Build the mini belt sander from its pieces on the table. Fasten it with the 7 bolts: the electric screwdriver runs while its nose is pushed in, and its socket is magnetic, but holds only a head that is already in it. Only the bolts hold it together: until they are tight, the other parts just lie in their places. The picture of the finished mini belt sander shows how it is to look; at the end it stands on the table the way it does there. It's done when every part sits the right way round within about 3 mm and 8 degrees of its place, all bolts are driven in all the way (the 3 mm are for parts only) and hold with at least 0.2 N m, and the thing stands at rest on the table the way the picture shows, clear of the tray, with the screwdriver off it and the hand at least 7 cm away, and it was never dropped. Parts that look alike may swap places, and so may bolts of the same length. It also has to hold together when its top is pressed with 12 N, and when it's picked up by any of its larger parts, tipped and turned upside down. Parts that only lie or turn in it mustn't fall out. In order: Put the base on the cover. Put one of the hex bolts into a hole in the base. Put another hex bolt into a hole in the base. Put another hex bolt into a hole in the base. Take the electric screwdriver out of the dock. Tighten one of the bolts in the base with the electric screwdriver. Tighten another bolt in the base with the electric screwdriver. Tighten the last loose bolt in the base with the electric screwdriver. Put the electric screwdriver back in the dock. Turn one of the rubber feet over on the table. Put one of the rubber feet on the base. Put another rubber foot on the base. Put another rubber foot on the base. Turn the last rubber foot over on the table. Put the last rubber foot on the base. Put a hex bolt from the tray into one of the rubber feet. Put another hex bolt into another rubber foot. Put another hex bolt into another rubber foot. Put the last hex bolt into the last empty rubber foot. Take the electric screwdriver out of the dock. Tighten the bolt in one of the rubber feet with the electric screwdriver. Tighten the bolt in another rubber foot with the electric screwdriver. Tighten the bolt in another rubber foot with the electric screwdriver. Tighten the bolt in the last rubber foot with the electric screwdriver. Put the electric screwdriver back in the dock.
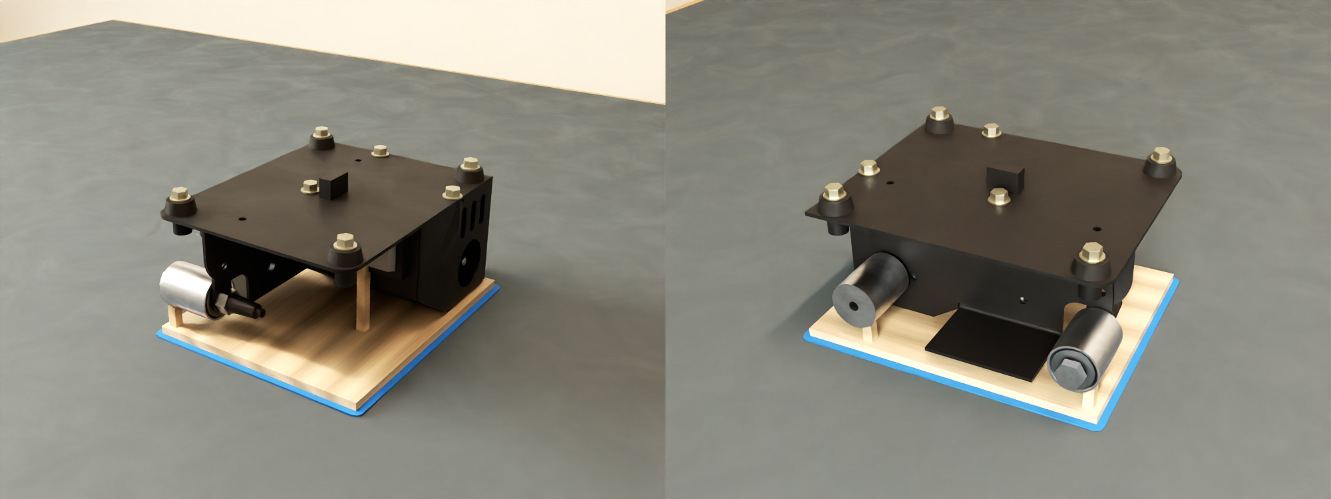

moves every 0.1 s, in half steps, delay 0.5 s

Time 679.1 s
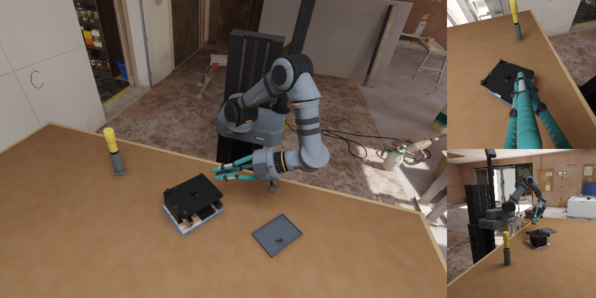C539 R510640391414546521497454589015e556559405

R494526506
R499514502
R500506500
R500502500500500500500
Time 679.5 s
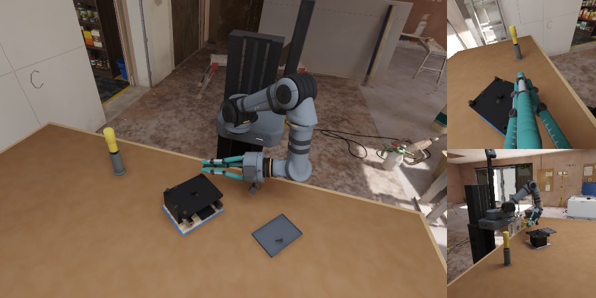C539 R500642400405523523509451587015e560570399

hold
hold
hold
hold
